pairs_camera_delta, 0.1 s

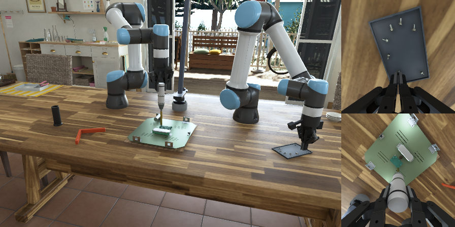R -48 -138 1284, -1 93 36, -88 16 -44, 35. L 606 142 1138, -1 93 36, -13 -36 92, 2. Camera 1338, 1 -93 -37

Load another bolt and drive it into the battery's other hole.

R: position x=+0 y=+2 z=+1 rotation rx=+0.1 ry=-0.1 rz=+0.2 grip=-12 | L: position x=+0 y=+0 z=+0 grip=-2
